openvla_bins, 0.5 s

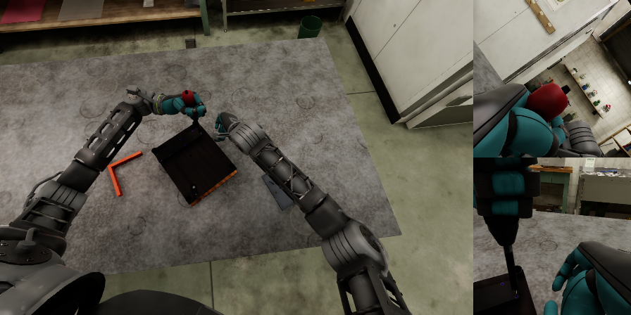R -76 -92 726, -49 31 81, 2 -93 37, 6, tips 18 32 107, 18 63 107, 7 43 74, -10 40 66. L -97 -113 571, 66 69 -30, -75 63 -22, 0, tips 35 -61 104, 20 -36 71, 5 -35 70, -9 -32 64. Base. Camera 739, 0 -36 -93

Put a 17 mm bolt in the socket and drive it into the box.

128 128 128 128 128 128 16 128 128 128 128 128 128 128 128 128 128 128 128 129 129 131 128 128 128 0 128 128 128 128 128 128 128 128 128 128 128 128 128 128 128
